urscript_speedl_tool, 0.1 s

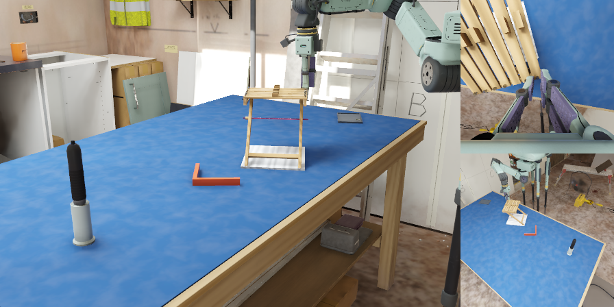R 244 303 1624, 3 100 -1, 40 -1 91, 12. Base. Camera 529, 0 32 95, 100 1 0

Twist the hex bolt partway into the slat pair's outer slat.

speedl(in_tool([0.002, 0.000, -0.008, 0.00, 0.00, 0.00]), a=5)
rq_move(229)
set_base([0.000, 0.000, 0.00])
